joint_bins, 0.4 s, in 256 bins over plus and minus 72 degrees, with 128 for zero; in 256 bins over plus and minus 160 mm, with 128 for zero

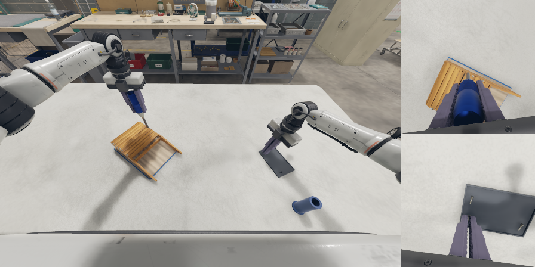R joints 55 49 -68 74 -99 78 86, 488 -324 22, -7 18 -98, -92 -40 -1, 5. L joints 84 31 -79 55 -99 93 23, 605 280 191, 0 0 -100, -1 -100 0, 37. Torso joints 400. Base. Head 0 52. Camera 144 0 602, 62 0 -79, 0 -100 0

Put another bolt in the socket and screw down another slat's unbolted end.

128 129 128 129 128 128 128 21 128 128 128 128 128 128 128 0 128 128 128 128 128 128
